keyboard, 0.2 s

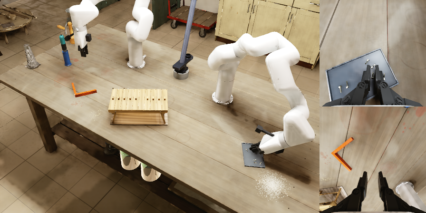R -460 927 1584, 0 100 0, 19 0 98, 24. L 478 1095 960, -58 74 34, 50 -1 86, 10. Camera 1126, 0 65 76, 100 0 0

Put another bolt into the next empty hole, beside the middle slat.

L> d4 s2 i1 j2 z7
